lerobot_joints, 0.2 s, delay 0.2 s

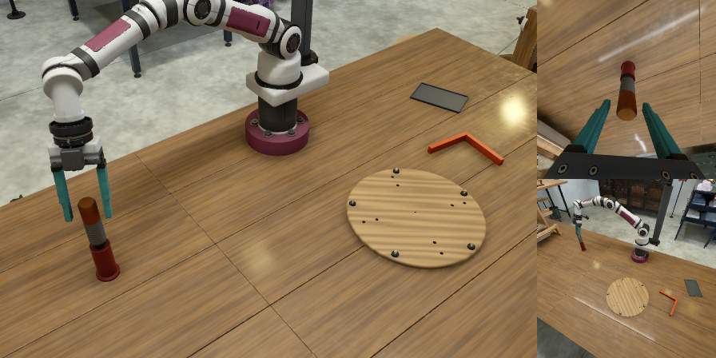R joints 80 52 53 -6 76 -77, 162 -560 180, 27 -15 -95, 50 87 0, 58. Camera 895 -709 867, -59 45 -67, 60 80 1
{"j1.pos": 79.8, "j2.pos": 51.9, "j3.pos": 52.6, "j4.pos": -5.6, "j5.pos": 76.0, "j6.pos": -76.8, "grip.pos": 73}

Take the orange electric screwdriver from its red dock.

{"j1.pos": 79.7, "j2.pos": 55.3, "j3.pos": 58.0, "j4.pos": -0.8, "j5.pos": 65.5, "j6.pos": -76.0, "grip.pos": 55}
